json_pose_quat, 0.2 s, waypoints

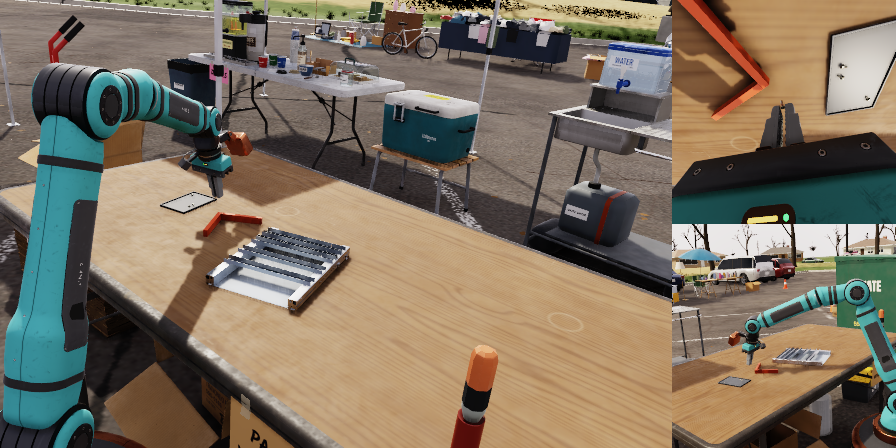R 744 405 71, 24 5 -97, -24 97 -1, 6. Base. Camera -182 -840 659, 70 59 -40, 67 -74 8
{"arm": {"position": [0.744, 0.405, 0.071], "rotation": [0.122, -0.122, 0.985, 0.009], "gripper": 0.006}, "base": [0.000, 0.000, 0.000]}

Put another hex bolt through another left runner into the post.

{"arm": {"position": [0.735, 0.341, 0.080], "rotation": [0.212, -0.130, 0.968, 0.022], "gripper": 0.000}}
